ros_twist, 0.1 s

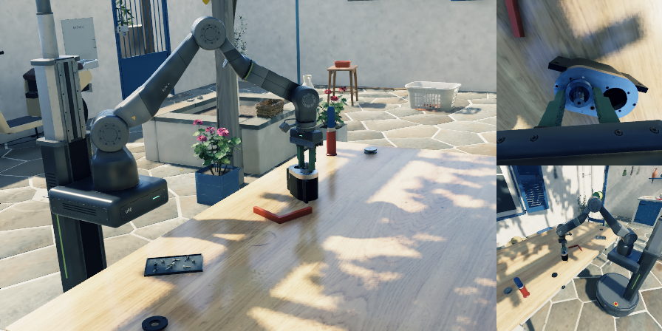R 557 378 872, 0 -1 -100, -94 34 0, 40. Base. Camera 1391 -1274 1441, -52 80 -29, 85 53 -5

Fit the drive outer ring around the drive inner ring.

twist: {linear: {x: 0.001, y: 0.003, z: -0.021}, angular: {x: 0.00, y: 0.00, z: 0.00}}
gripper: {position: 0.030}
cmd_vel: {linear: {x: 0.000, y: 0.000}, angular: {z: 0.00}}
